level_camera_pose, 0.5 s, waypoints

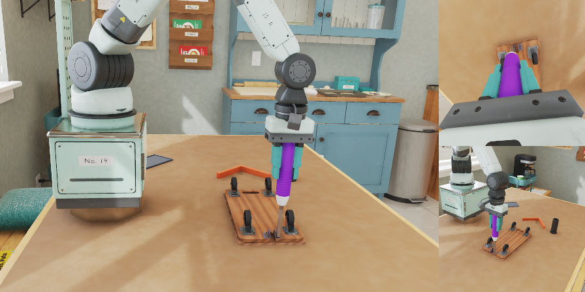R 156 278 832, -1 100 -1, -99 -1 -11, 32. Camera 453, 1 26 97, 100 -4 0
R539570458499600499401499489032

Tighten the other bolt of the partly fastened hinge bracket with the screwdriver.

R539570458499600499401499489000
